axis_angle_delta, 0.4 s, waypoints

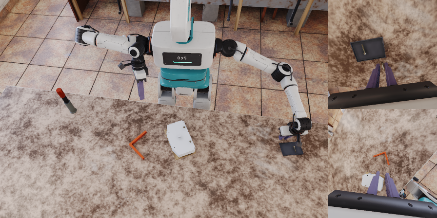R 337 -200 1089, 34 0 -94, -86 -39 -32, 21. L 375 596 796, -21 -3 -98, 14 -99 0, 18. Base. Camera 1091 85 2176, -53 -12 -84, -11 99 -7

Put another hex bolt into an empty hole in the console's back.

right position: 0.0 0.0 0.0; rotation: -0.21 0.89 0.41 0.1
left position: 0.2 0.0 -2.3; rotation: 0.09 0.02 1.00 1.3
base: 0.0 0.0 0.0
